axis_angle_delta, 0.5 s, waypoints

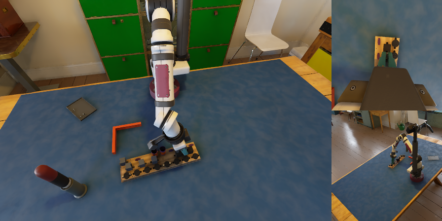R 400 10 42, -2 29 -96, 100 7 0, 6. Camera 654 -95 614, -63 9 -77, 18 98 -3

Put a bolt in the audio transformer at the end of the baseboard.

position: -0.1 0.1 -0.3; gripper: 0.0
